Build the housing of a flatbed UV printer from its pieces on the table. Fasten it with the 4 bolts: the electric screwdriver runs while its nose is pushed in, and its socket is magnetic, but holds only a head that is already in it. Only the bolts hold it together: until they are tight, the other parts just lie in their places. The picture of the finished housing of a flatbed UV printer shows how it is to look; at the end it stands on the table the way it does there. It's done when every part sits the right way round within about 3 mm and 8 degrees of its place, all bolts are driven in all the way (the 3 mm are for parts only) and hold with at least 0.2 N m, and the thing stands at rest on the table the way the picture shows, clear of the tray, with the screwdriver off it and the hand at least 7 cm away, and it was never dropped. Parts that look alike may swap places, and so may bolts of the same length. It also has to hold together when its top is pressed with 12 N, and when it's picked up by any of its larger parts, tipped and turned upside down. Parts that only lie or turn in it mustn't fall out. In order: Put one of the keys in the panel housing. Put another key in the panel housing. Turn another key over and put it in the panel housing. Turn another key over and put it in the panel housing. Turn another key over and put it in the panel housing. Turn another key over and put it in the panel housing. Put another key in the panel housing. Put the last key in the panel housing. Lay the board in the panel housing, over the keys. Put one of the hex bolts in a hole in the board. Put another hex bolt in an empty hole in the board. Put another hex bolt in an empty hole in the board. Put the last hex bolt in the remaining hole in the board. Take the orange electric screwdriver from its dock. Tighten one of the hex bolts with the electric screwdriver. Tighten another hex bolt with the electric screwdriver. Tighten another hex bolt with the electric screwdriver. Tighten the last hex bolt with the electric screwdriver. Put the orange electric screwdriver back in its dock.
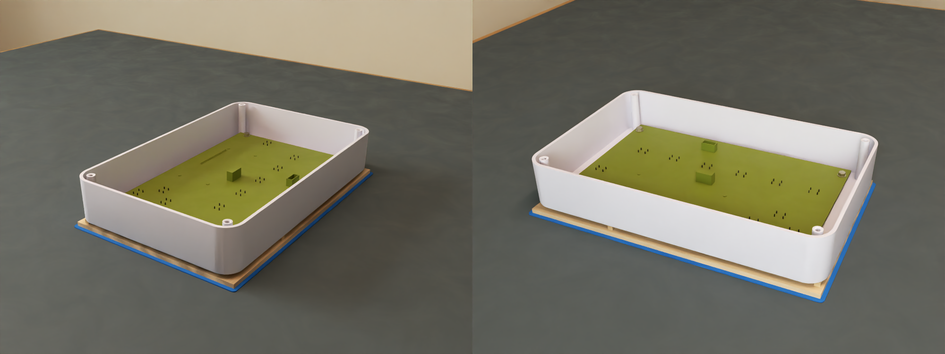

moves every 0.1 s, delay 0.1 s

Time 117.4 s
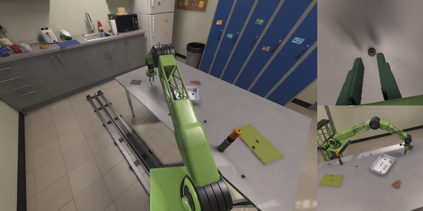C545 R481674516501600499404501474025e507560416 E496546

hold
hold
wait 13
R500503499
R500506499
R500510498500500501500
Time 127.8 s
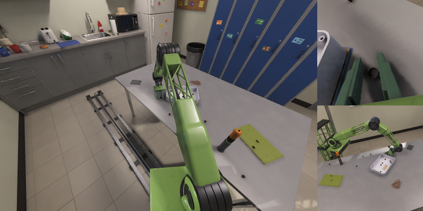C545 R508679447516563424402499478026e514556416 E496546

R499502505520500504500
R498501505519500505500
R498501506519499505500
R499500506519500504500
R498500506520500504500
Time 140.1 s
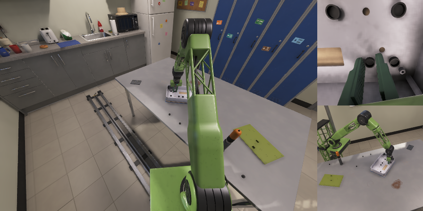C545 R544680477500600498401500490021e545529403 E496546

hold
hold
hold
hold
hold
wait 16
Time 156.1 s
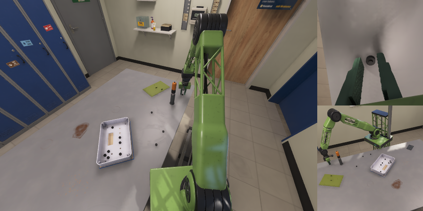C545 R563681467500600498400500506026e558525399 E496546

R499505501
R500504501
R500503500
hold
hold
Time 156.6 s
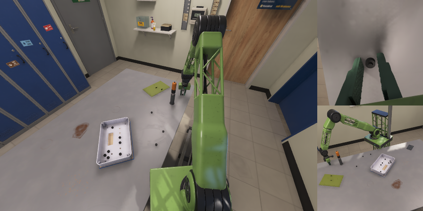C545 R563683467500600498400500506026e558526401 E496546

R500500500500500500482
hold
hold
hold
hold
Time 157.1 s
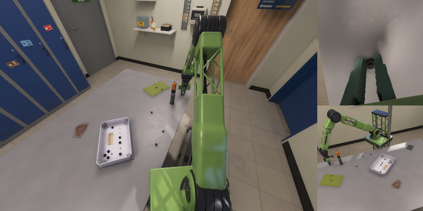C545 R563683467500600498400500506016e558526401 E496546

hold
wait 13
R500499500
R500496500
R500489500
R500475501
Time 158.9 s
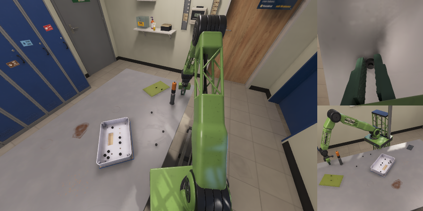C545 R563683467500600498400500506016e558526400 E496546

R501461501
R501451501
R500447501
R500446500
R500447499
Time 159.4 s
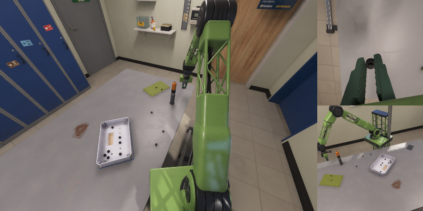C545 R563659467499600499400500506016e557514390 E496546

R501448499
R501447499
R502446499
R501447499
R499451500
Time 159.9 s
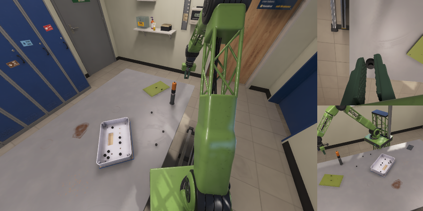C545 R564631467499600499400499506016e556500376 E496546

R497458500
R498471500
R500485500
R501494501
hold
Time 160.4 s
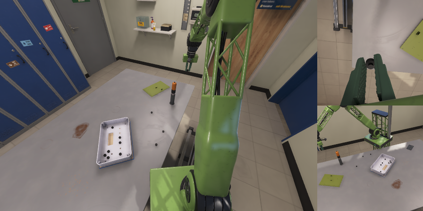C545 R563614467499600499400499506016e555493368 E496546

hold
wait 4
B498501501
B492505502
B484510503
R499499499500500499500 B475514505
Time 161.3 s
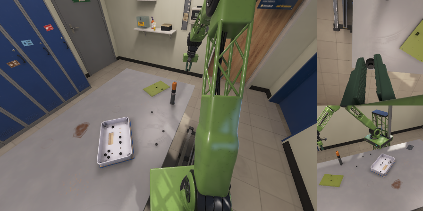C545 R563614467499600498400499506016e555493368 E496546

B468518507
B462522509
B456525510
B451529511
B447533512
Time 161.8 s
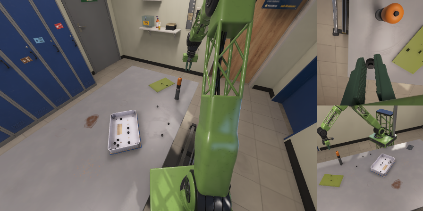C545 R563614467500600498400500506016e555493368 E496546

B444535513
B442536513
B441538513
B440539514
B441539514
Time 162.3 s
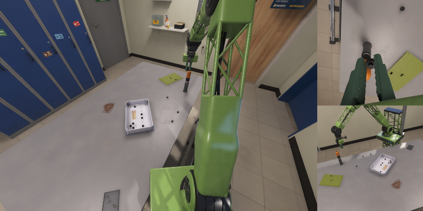C545 R563614467500600498400500506016e555493368 E496546

B443539513
B446538513
B449537512
B454534511
B459531510
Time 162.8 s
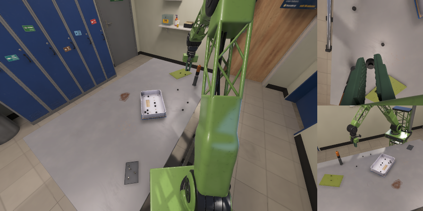C545 R563614467500600498400500506016e555493368 E496546

B465527509
B470522507
B477517505
B485513504
B492507503
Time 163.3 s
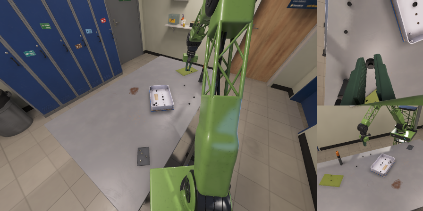C545 R563614467500600499400500506016e555493368 E496546

hold
hold
hold
hold
hold
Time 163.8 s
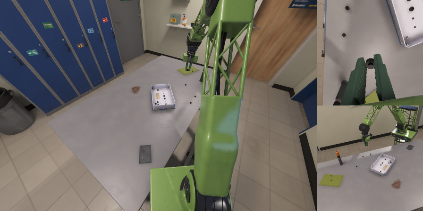C545 R563614467500600498400500506016e555493368 E496546

hold
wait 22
R499503499499500500500
R499507498497500500500
R498517496492500501500
R496526493487500501500
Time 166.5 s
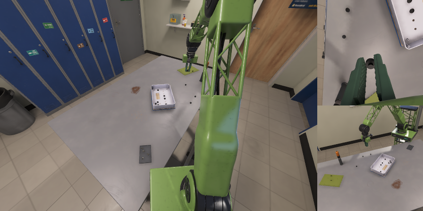C545 R563616466500600495400500506016e555494369 E496546

R494535491483499501500
R493537490482499501500
R494537489481499501500
R494536489481499501500
R495537490481500501500
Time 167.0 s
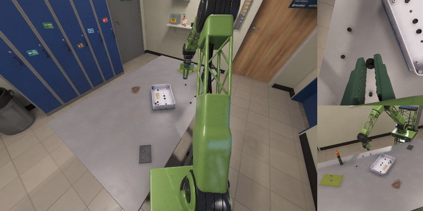C545 R560634461498594465400500505016e555508386 E496546

R495538491481500501500
R495538490481499501500
R495537489481499501500
R495536489481499501500
R495538489481500501500
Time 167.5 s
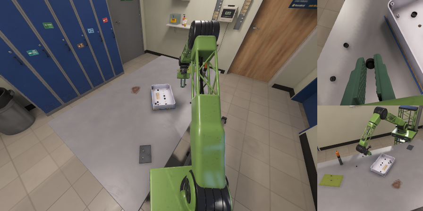C545 R557654456497576435400499504016e554531405 E496546

R494540490481500501500
R495541491482499501500
R495538491483499500500
R496531492485500500500
R497520495489500500500
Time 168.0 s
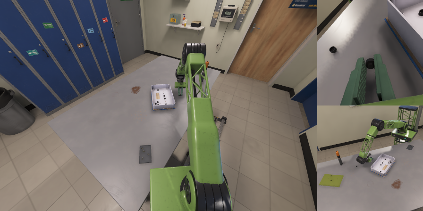C545 R555674451497551414400499503016e553559420 E496546

R498511498
R499503499498500500500
R500501499499500500514
R500501500500500500510
hold
